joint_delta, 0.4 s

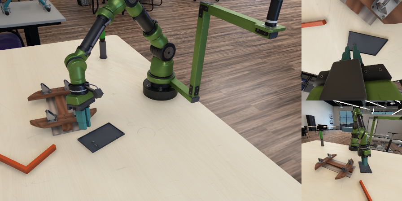R joints -7 33 17 97 -12 53 56, 426 196 75, 2 21 -98, -78 -61 -15, 13. Camera 602 977 674, -42 -74 -54, -88 47 3

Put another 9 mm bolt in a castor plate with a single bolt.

R461555475454534558615500
